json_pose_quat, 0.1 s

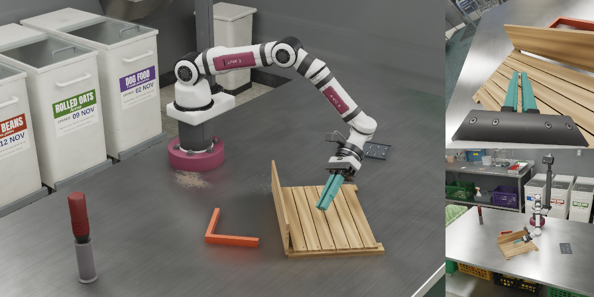R 504 -60 64, 8 -84 -54, -91 16 -39, 6. Camera 1293 -1259 952, -61 65 -45, 74 67 -3
{"arm": {"position": [0.504, -0.060, 0.064], "rotation": [0.228, 0.490, -0.728, 0.423], "gripper": 0.006}}

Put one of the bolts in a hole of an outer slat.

{"arm": {"position": [0.516, -0.094, 0.066], "rotation": [0.275, 0.542, -0.674, 0.420], "gripper": 0.000}}
